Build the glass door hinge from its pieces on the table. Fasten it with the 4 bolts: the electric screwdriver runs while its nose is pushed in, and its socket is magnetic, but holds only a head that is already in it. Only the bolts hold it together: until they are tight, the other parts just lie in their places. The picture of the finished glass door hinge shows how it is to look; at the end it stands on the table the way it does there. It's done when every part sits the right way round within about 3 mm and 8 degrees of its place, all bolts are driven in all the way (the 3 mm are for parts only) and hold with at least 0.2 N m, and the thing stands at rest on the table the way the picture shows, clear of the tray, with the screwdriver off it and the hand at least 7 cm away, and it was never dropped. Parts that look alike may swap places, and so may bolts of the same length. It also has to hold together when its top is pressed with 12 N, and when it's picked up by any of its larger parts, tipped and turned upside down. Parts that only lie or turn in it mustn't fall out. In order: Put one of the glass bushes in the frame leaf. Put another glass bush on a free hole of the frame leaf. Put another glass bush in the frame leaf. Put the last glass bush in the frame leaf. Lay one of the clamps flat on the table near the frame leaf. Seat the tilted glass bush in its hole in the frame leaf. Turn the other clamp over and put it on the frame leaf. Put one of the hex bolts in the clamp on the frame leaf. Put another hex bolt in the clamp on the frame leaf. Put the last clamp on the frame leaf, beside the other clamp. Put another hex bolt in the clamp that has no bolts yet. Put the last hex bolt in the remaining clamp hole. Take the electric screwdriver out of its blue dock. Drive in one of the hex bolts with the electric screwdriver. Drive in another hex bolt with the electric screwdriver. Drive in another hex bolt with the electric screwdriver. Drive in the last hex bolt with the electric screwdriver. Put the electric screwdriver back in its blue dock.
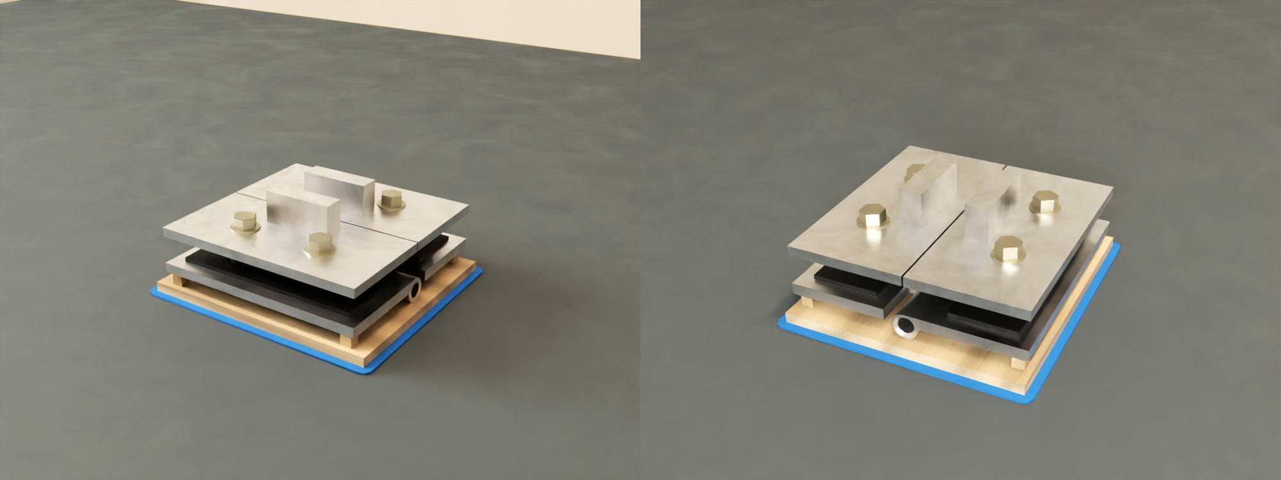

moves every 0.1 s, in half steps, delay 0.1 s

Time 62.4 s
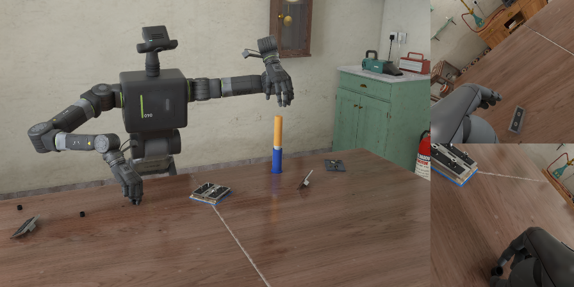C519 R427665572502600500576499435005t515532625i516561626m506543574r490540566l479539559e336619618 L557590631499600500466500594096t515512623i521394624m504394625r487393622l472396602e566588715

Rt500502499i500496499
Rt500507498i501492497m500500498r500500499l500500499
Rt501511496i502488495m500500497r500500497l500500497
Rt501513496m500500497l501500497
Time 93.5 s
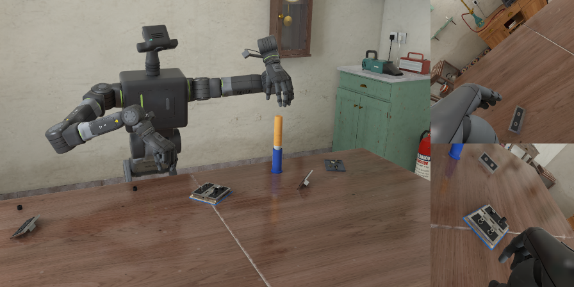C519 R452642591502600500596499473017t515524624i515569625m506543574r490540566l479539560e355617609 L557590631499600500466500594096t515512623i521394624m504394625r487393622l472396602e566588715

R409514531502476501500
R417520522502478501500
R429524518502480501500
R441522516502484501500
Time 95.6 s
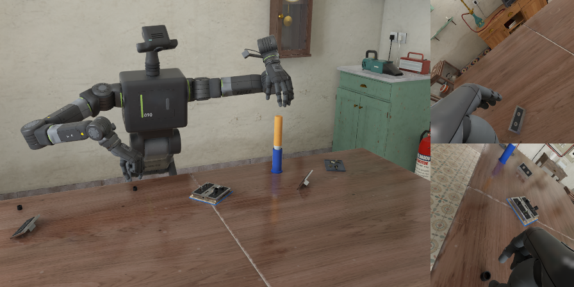C519 R423655599501600501600499499017t515524624i515569625m506543574r490540566l479539560e327618624 L557590631499600500466500594096t515512623i521394624m504394625r487393622l472396602e566588715

R499534502
R496528502
R496520502500500500500
R496518502
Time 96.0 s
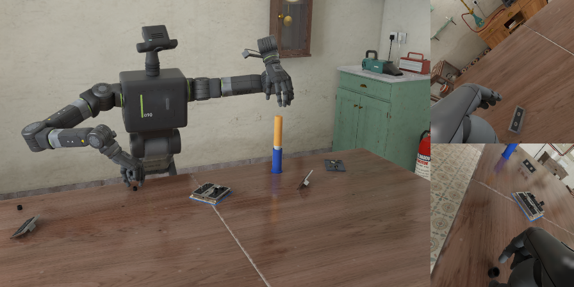C519 R422663599501600502600499499017t515524624i515569625m506543574r490540566l479539560e327621626 L557590631499600500466500594096t515512623i521394624m504394625r487393622l472396602e566588715

R499510502
R500504500
R500500500
hold
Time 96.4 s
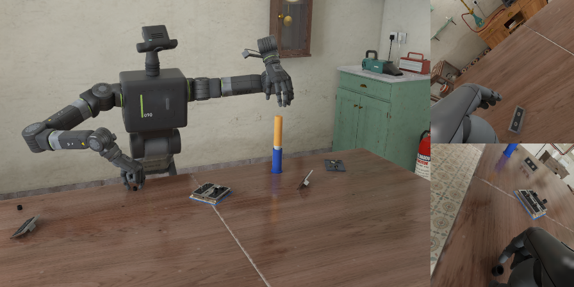C519 R422665599501600502600499499017t515524624i515569625m506543574r490540566l479539560e327622626 L557590631499600500466500594096t515512623i521394624m504394625r487393622l472396602e566588715

Rt500503500i500498500
Rt500506500i500496500
Ri500496500
Rt500505500i500495500
Rt500504500i500495500
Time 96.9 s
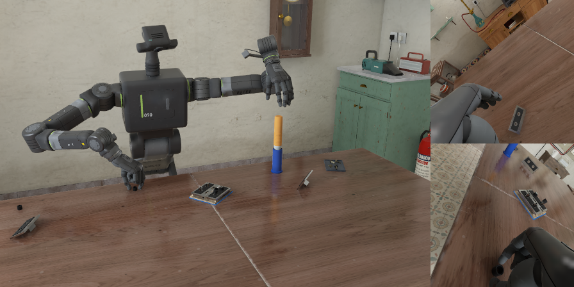C519 R422665599501600502600499499011t515529624i515566625m506543574r490540566l479539560e327622626 L557590631499600500466500594096t515512623i521394624m504394625r487393622l472396602e566588715

Rt500504500i500495500
Rt500504500i500495500
Rt500505500
Rt500503499i501496499
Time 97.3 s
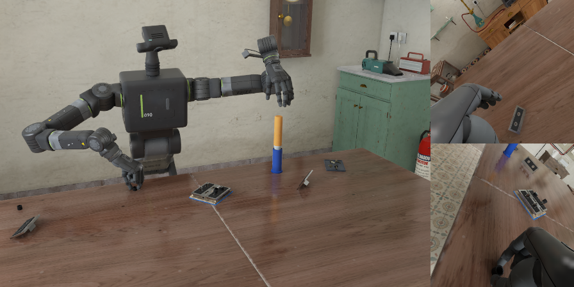C519 R422665599501600502600499499004t515533625i515561626m506543574r490540566l479539560e327622626 L557590631499600500466500594096t515512623i521394624m504394625r487393622l472396602e566588715

Rt500507497i501492497m500500498r500500498l500500498
Rt501511496i502488496m500500497r500500497
Ri502489496m500500497l501500497
Rt501512497m500500497r500500497
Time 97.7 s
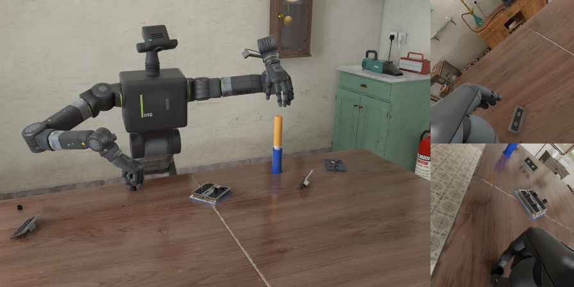C519 R422665599501600502600499499003t515534624i516560625m506543572r490540564l479539558e327622626 L557590631499600500466500594096t515512623i521394624m504394625r487393622l472396602e566588715

Rm500500497r500500497l501501497
Rm500500497
Rm500500497r500500497l500500498
Rm500500497l500500498
Rm500500497r500501497l500500498
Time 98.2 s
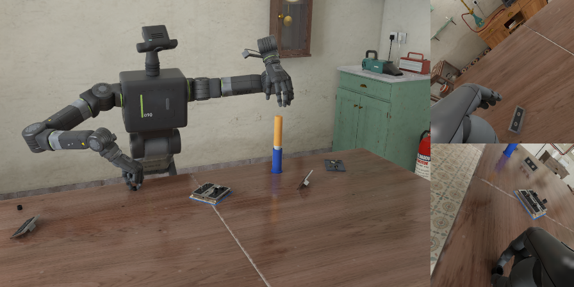C519 R422665599501600502600499499003t515534624i516560625m506544567r490540560l479539554e327622626 L557590631499600500466500594096t515512623i521394624m504394625r487393622l472396602e566588715

Rm500500497l500501498
R497496501r500501498
R497492501t502511496m500501498r499501498l500501499
R500482500l500501499
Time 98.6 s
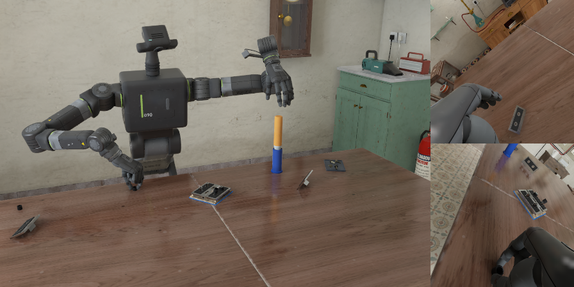C519 R422665599501600502600499499003t515534624i516560625m506544564r490541557l479540552e327622626 L557590631499600500466500594096t515512623i521394624m504394625r487393622l472396602e566588715

R505470499m500501499r499501499
R515458498r500502499l500501499
R529446499499500497500e523486477
R545440499500500496500
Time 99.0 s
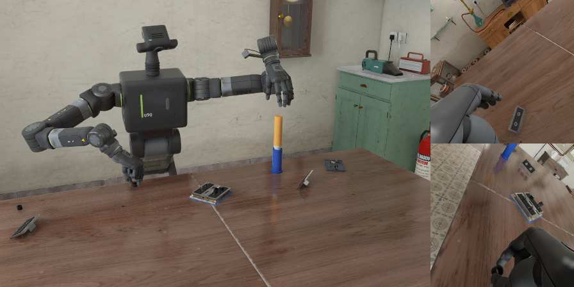C519 R425658599501600501600499499003t516534624i516560625m506545563r490543556l478542551e329620623 L557590631499600500466500594096t515512623i521394624m504394625r487393622l472396602e566588715

R563440500501500494500
R576444501500500493500
R584456499501500491500
R587470499501500491500
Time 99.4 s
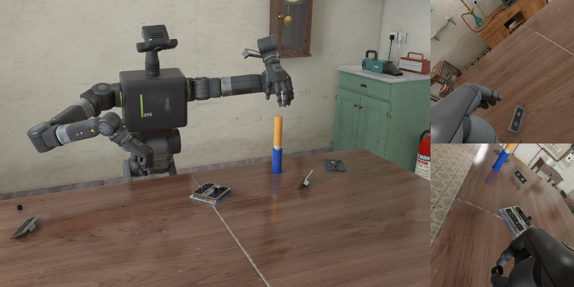C519 R438647598506600502600494499003t516534624i516560625m506545563r490543556l478542551e342619615 L557590631499600500466500594096t515512623i521394624m504394625r487393622l472396602e566588715

R593484500499500490500
R596492499499500490500e580504471
R597498498499500490500
R593502493499500490500
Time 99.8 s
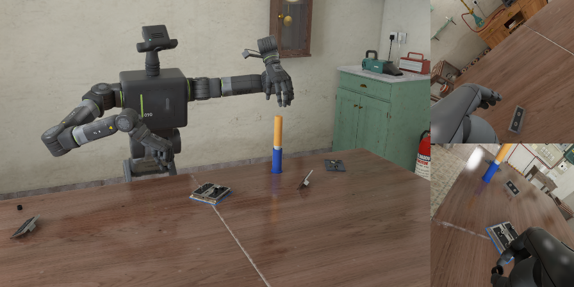C519 R458644598512599502599488499003t516534624i516560625m506545563r490543556l478542551e358620609 L557590631499600500466500594096t515512623i521394624m504394625r487393622l472396602e566588715

R586510493499500490500
R578520495498500492500
R571530498498500492500
R562536498500500493500
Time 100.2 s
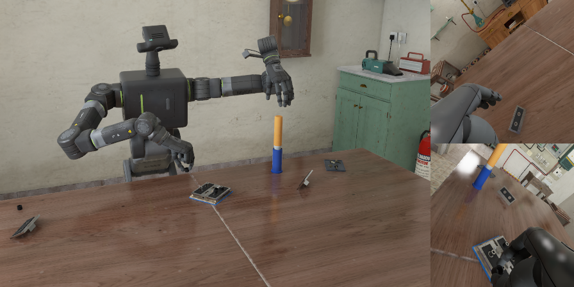C519 R477647597517599502599483499003t516534624i516560625m506545563r490543556l478542551e373624608 L557590631499600500466500594096t515512623i521394624m504394625r487393622l472396602e566588715

R551536496500502493500
R543530498
R529520499498500496500
R518512501
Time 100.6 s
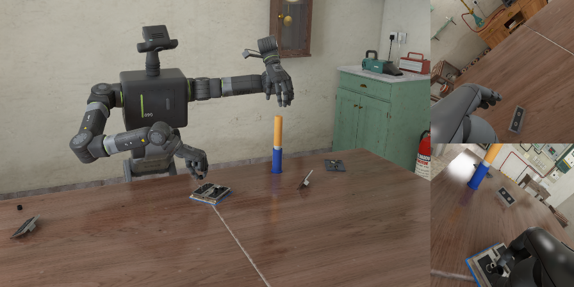C519 R488654596520598502598480499003t516534624i516560625m506545563r490543556l478542551e380627609 L557590631499600500466500594096t515512623i521394624m504394625r487393622l472396602e566588715

R506504501499500497500
hold
hold
R497498501
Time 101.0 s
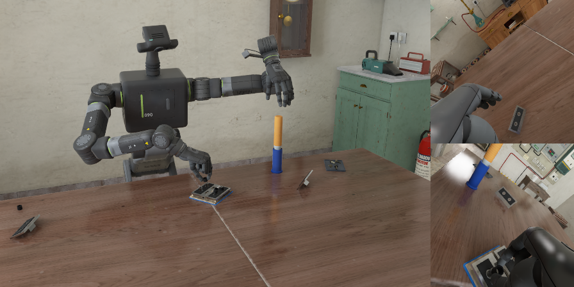C519 R489655596522598502598478499003t516534624i516560625m506545563r490543556l478542551e381628610 L557590631499600500466500594096t515512623i521394624m504394625r487393622l472396602e566588715

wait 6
R500500500
R502502501
R503502502
R502502501
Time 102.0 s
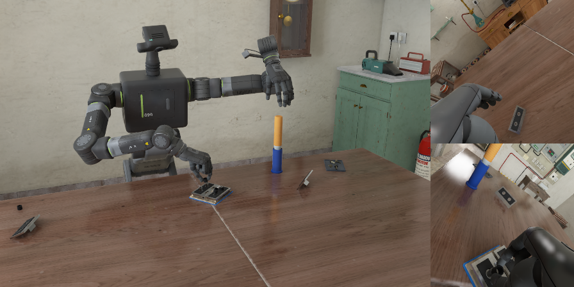C519 R490656596522598502598478499003t516534624i516560625m506545563r490543556l478542551e381628610 L557590631499600500466500594096t515512623i521394624m504394625r487393622l472396602e566588715

R501502503
R499502502
R502500501
R503498502
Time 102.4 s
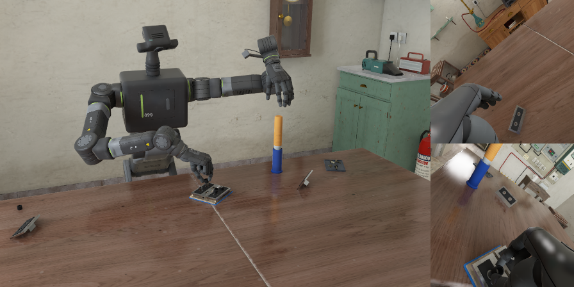C519 R491657596522598502598478499003t516534624i516560625m506545563r490543556l478542551e382629610 L557590631499600500466500594096t515512623i521394624m504394625r487393622l472396602e566588715

R503498502
R502498501t502511497
R503498499498500503500
R502498501499500509500
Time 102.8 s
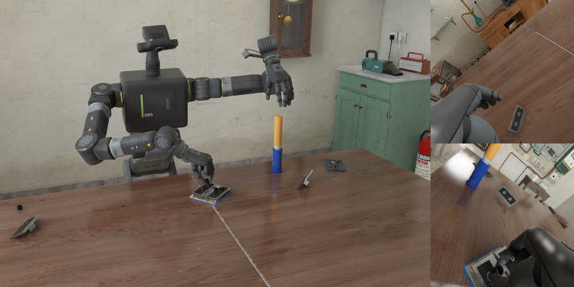C519 R491657596522598502598478499003t516534624i516560625m506545563r490543556l478542551e383629610 L557590631499600500466500594096t515512623i521394624m504394625r487393622l472396602e566588715

R502498501499500513500
R502500501500500516500
R502502501500500519500t501511497
R500502500501500517500
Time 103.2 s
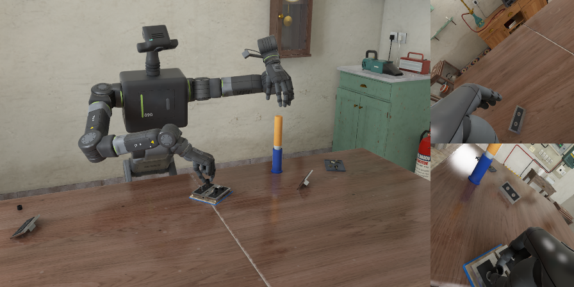C519 R492657596513599501599487499003t517534624i516560625m506545563r490543556l478542551e387626609 L557590631499600500466500594096t515512623i521394624m504394625r487393622l472396602e566588715

R497502501500500512500
hold
hold
hold
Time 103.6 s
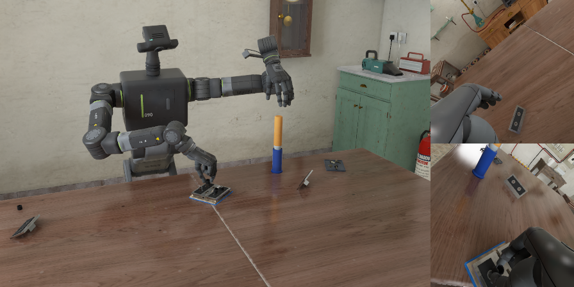C519 R492657596505600502600495499003t517535624i516561625m506545563r490543556l478542551e391623609 L557590631499600500466500594096t515512623i521394624m504394625r487393622l472396602e566588715

Rt500509497
R497500501
hold
R497498501499500497500
R495496501499500495500
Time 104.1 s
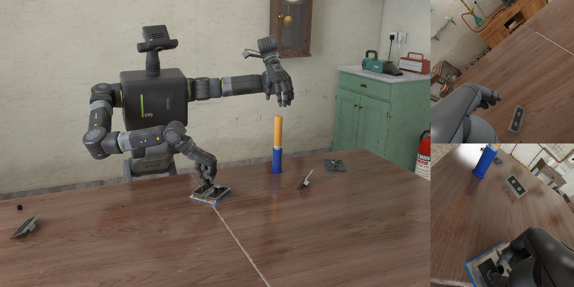C519 R492657596505600502600495499003t516535624i516561625m506545563r490543556l478542551e391623609 L557590631499600500466500594096t515512623i521394624m504394625r487393622l472396602e566588715

R495492501501500491500i501488496
R490490501500500484500
R489490503499500478500t501510497
R489492503500500481500e467516504
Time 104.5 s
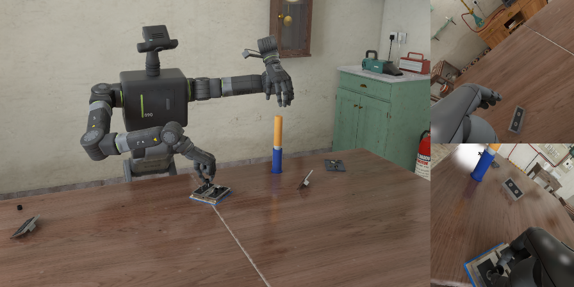C519 R491656596513599501599487499003t516535624i516560625m506545563r490543556l478542551e385626609 L557590631499600500466500594096t515512623i521394624m504394625r487393622l472396602e566588715

R493492503499500486500
hold
hold
R497498501501500498500
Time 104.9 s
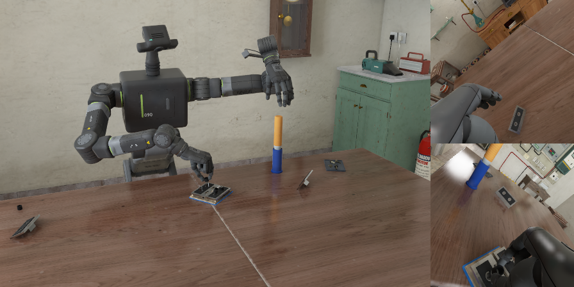C519 R491655596521598501598479499003t516535624i516560625m506545563r490543556l478542551e382627609 L557590631499600500466500594096t515512623i521394624m504394625r487393622l472396602e566588715

hold
hold
hold
hold
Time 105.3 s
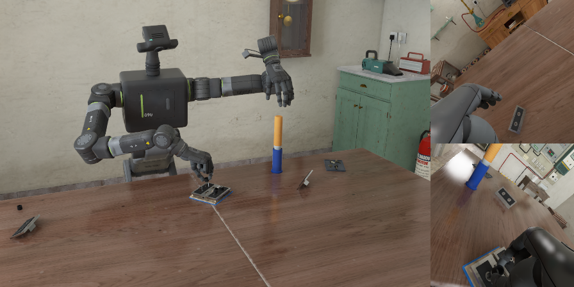C519 R491655596522598501598478499003t516535624i516560625m506545563r490543556l478542551e382628609 L557590631499600500466500594096t515512623i521394624m504394625r487393622l472396602e566588715

hold
Rt500510497
hold
R497502501
R498504499
R497506498
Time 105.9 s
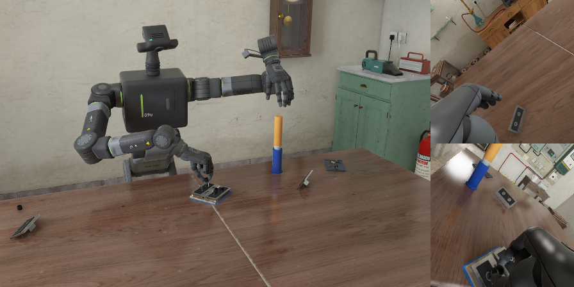C519 R491656596522598501598478499003t515535624i516560625m506545563r490543556l478542551e382628610 L557590631499600500466500594096t515512623i521394624m504394625r487393622l472396602e566588715

R498504499
R497504501
hold
R499500502
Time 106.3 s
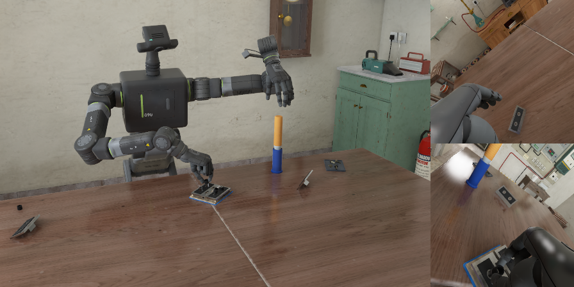C519 R491657596522598501598478499003t515535624i516560625m506545563r490543556l478542551e382629610 L557590631499600500466500594096t515512623i521394624m504394625r487393622l472396602e566588715

R502500501
R503500502
R505498503501500503500
R503500502501500505500t502511497
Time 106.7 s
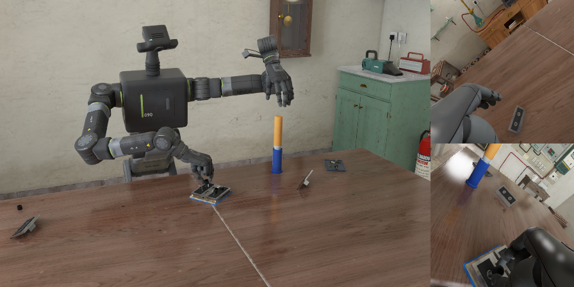C519 R491657596521598502598479499003t515534624i516560625m506545563r490543556l478542551e383628610 L557590631499600500466500594096t515512623i521394624m504394625r487393622l472396602e566588715

R504500500501500510500i502489497
R503500499500500516500
R503502499499500518500
R502504501499500518500
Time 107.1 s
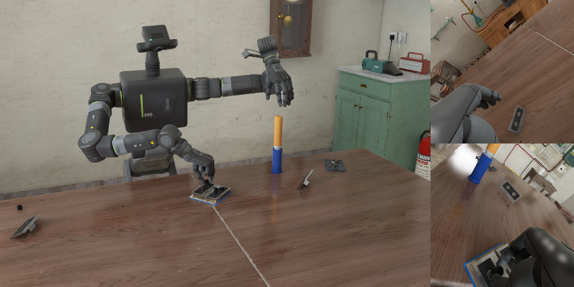C519 R492658596513599502599487499003t515534624i516559625m506545563r490543556l478542551e386626609 L557590631499600500466500594096t515512623i521394624m504394625r487393622l472396602e565588715

R499504502499500513500
hold
hold
hold
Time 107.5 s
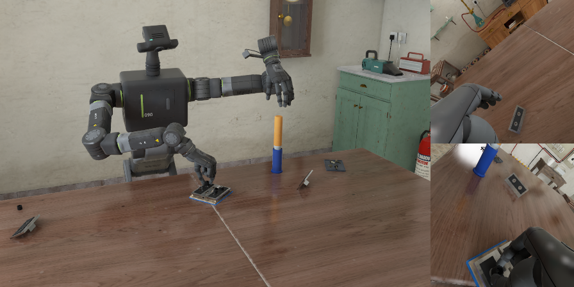C519 R492659596505600502600495499003t516534624i516560625m506545563r490543556l478542551e390623609 L557590631499600500466500594096t515512623i521394624m504394625r487393622l472396602e566588715

hold
hold
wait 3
R499500502501500503500
R499502502
